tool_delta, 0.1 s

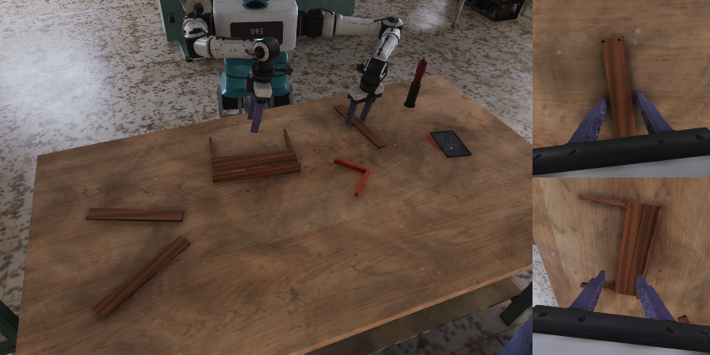R -42 760 1028, -17 98 -3, 18 0 -98, 62. L 369 917 1266, -8 99 15, 89 0 45, 62. Base. Camera 1693, 0 70 71, 100 0 0

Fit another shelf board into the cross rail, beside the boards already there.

R500500500500500500500 L500500503500500500500 B500500500
